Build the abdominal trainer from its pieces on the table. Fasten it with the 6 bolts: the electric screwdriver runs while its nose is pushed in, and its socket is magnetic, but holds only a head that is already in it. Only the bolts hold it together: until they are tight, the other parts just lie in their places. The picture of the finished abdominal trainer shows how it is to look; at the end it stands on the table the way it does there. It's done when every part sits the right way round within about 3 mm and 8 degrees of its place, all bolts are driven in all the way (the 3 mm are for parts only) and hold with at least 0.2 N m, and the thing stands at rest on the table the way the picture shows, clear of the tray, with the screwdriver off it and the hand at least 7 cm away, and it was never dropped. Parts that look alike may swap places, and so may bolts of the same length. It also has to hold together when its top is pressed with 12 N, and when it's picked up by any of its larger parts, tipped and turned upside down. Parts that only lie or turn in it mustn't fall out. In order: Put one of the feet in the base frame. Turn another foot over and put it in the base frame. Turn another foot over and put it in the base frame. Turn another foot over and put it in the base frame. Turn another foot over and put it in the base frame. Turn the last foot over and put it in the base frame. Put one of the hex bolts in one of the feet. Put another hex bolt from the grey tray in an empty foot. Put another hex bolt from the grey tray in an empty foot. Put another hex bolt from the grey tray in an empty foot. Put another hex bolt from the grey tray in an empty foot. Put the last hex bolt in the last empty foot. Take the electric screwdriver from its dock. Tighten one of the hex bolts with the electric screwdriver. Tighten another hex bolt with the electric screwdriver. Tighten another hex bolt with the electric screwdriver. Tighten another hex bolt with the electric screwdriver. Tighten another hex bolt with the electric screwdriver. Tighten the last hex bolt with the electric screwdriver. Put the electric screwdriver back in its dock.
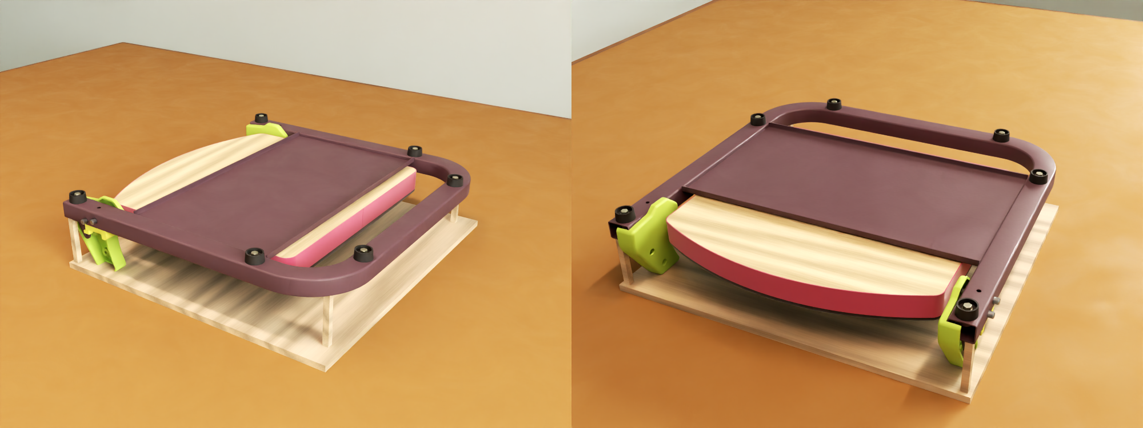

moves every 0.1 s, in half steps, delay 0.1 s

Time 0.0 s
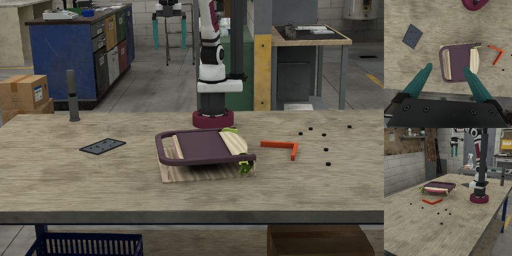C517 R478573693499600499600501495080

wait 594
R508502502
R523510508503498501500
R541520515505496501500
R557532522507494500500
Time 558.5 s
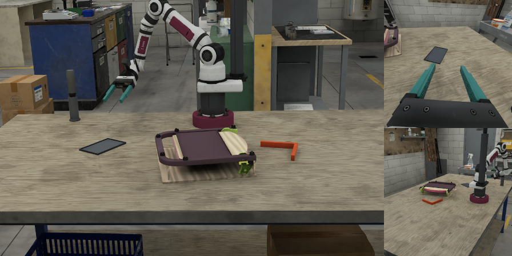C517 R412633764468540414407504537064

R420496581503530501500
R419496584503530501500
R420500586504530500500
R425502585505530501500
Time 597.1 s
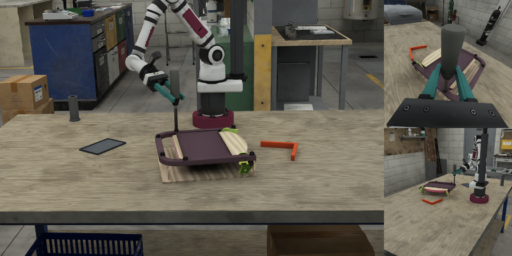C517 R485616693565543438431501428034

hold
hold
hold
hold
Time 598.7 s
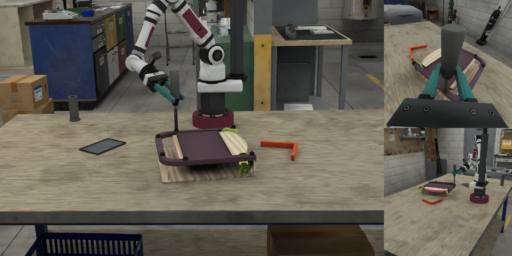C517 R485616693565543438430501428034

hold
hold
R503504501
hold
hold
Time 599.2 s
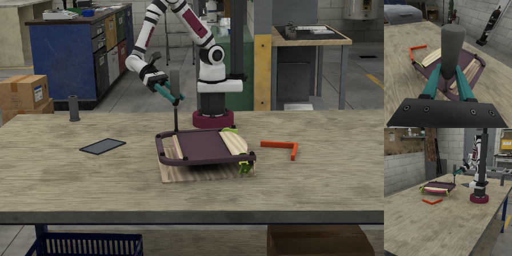C517 R485616693565543438430501428034

R500504500
hold
hold
R502504499
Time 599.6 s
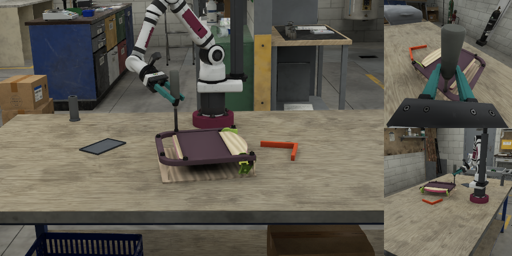C517 R485616693565543438431501428034

hold
hold
R503504501
hold
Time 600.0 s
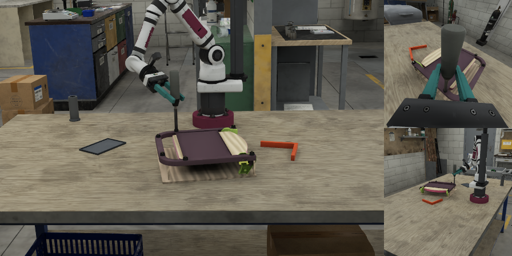C517 R485617693565543438431501428034

R502504499
hold
R502504499
hold
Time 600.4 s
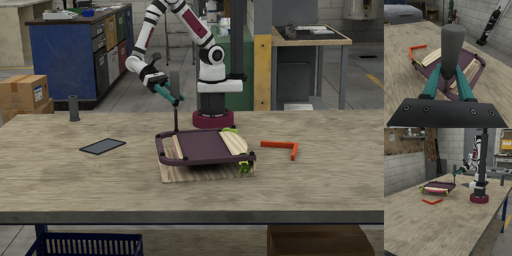C517 R485617693565543438431501428034

hold
R502506499
hold
hold
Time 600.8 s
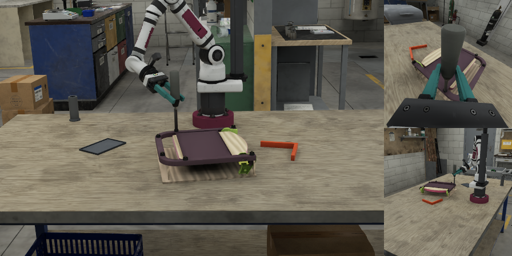C517 R485617693565543438431501428034

R503502501
hold
hold
hold
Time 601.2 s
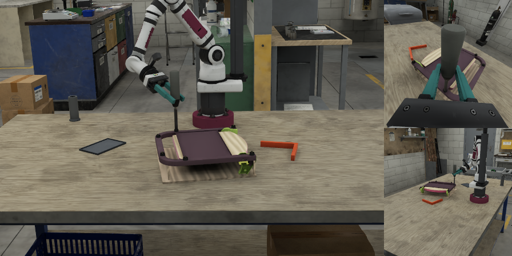C517 R485617693565543438431501428034

hold
hold
hold
hold
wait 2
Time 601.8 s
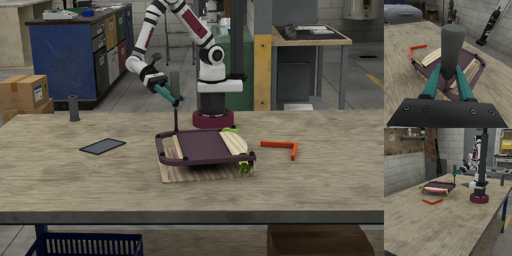C517 R485617693565543438431501428034

hold
hold
hold
hold
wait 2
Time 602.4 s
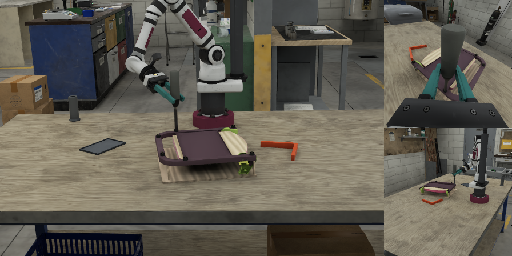C517 R485617693565543438431501428034

hold
hold
hold
hold
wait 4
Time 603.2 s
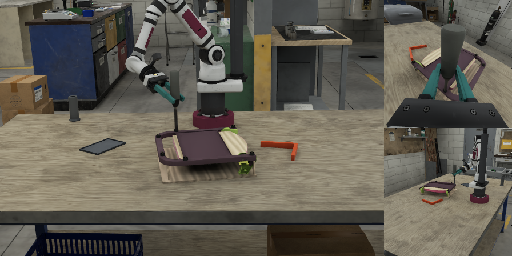C517 R485617693565543438431501428034

hold
hold
hold
hold
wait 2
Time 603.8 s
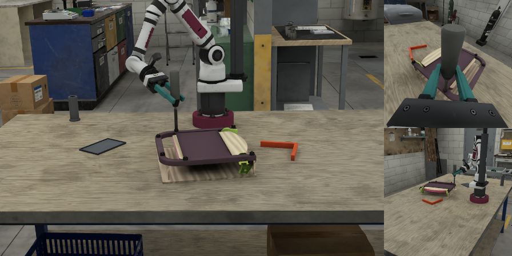C517 R485617693565543438431501428034

hold
hold
hold
hold
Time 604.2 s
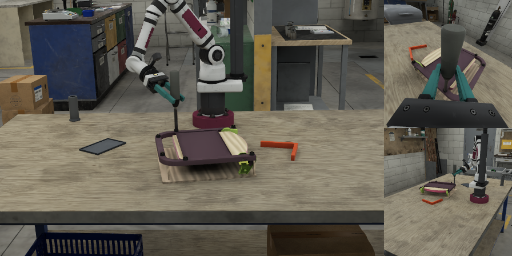C517 R485617693565543438431501428034

hold
hold
hold
hold
hold
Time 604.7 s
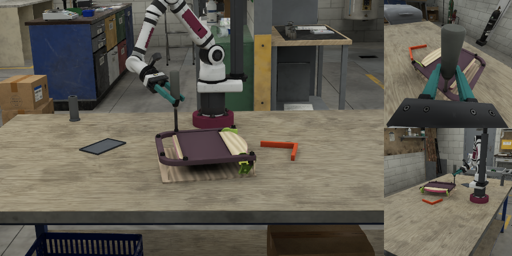C517 R485617693565543438430501428034

hold
hold
hold
hold
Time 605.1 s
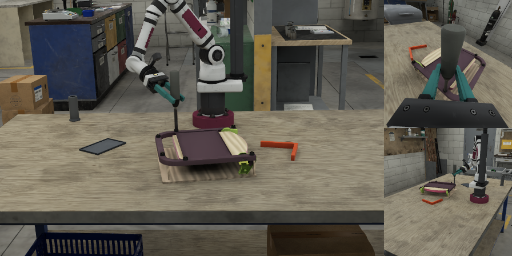C517 R485617693565543438430501428034

hold
hold
hold
hold
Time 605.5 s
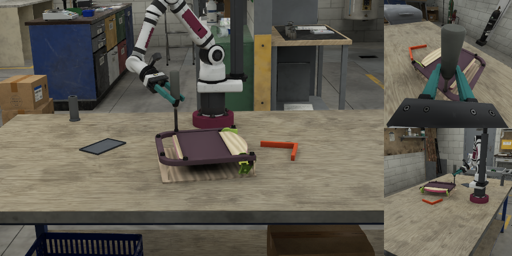C517 R485617693565543438430501428034

hold
hold
hold
hold
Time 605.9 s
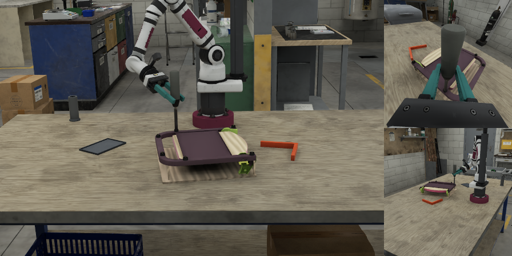C517 R485617693565543438430501428034

hold
hold
hold
hold
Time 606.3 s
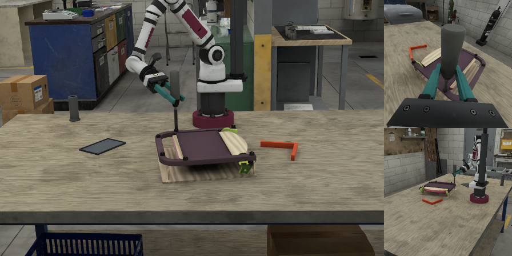C517 R485617693565543438430501428034

hold
hold
hold
hold
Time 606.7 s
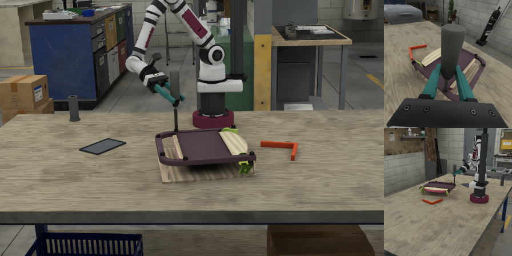C517 R485617693565543438430501428034

hold
hold
hold
hold
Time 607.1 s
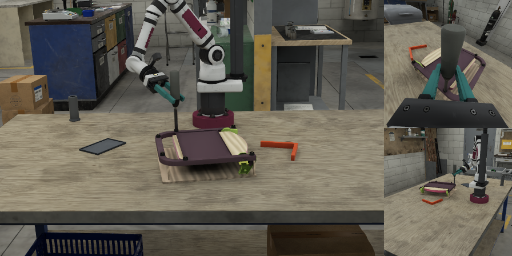C517 R485617693565543438430501428034

hold
hold
hold
hold
